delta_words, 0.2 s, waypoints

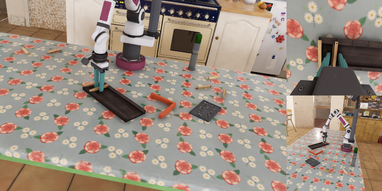R -134 622 1072, 1 100 1, 69 0 -73, 27. Camera 644, 6 51 86, 99 -12 0

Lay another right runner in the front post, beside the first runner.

R right 0 tipaway 0 open 2
